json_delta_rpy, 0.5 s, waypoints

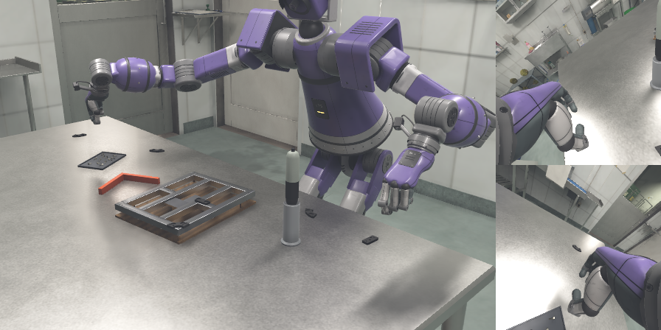R 429 -680 107, 0 1 -100, -32 -95 -1, 16, tips 17 25 107, 17 69 108, 6 43 74, -10 40 66. L 421 480 143, 0 -1 -100, -100 0 0, 16, tips 17 -25 106, 17 -69 107, 7 -43 74, -10 -40 66. Base. Camera 1364 964 636, -67 -65 -35, -69 72 -1

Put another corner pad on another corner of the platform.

{"right": {"position": {"x": -4.7, "y": -20.4, "z": 0.0}, "rotation": {"roll": -0.6, "pitch": 0.1, "yaw": -1.7}, "grip": 0.16, "thumb": {"thumb_x": 0.0, "thumb_y": -0.8, "thumb_z": 0.8}, "middle": {"middle_x": 0.0, "middle_y": -0.2, "middle_z": -0.3}, "ring": {"ring_x": 0.0, "ring_y": 0.0, "ring_z": 0.1}}, "left": {"position": {"x": 0.3, "y": 0.0, "z": 0.0}, "thumb": {"thumb_x": 0.0, "thumb_y": 0.7, "thumb_z": 0.8}, "index": {"index_x": -0.1, "index_y": 0.0, "index_z": 0.0}, "middle": {"middle_x": 0.0, "middle_y": 0.0, "middle_z": 0.1}, "ring": {"ring_x": 0.0, "ring_y": -0.3, "ring_z": -0.2}}}
